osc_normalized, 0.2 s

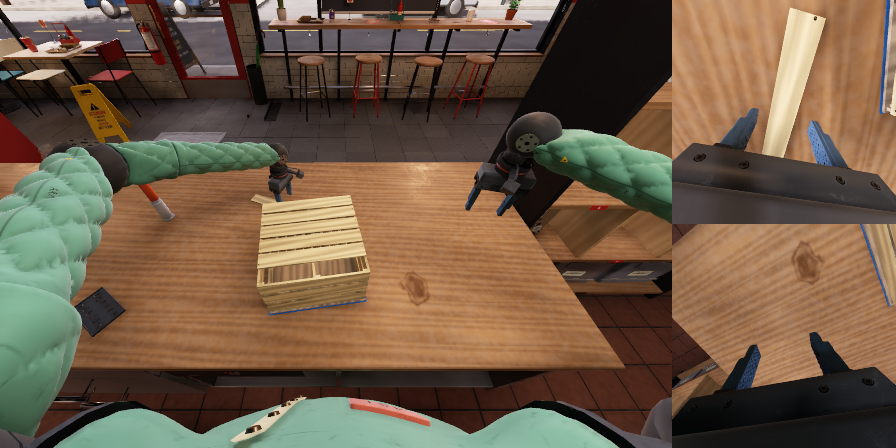R 605 -403 1062, 0 1 -100, 26 97 1, 70. L 914 219 818, -1 1 -100, -93 37 1, 70. Base. Head 0 48. Camera 144 -3 1520, 66 0 -75, 0 -100 0

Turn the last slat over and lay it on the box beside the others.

[0.000, 0.000, 0.000, 0.000, 0.000, 0.000, -0.26, -0.001, 0.001, -0.006, 0.000, 0.000, 0.000, -0.26, 0.000, 0.000, 0.000, 0.000, 0.000]
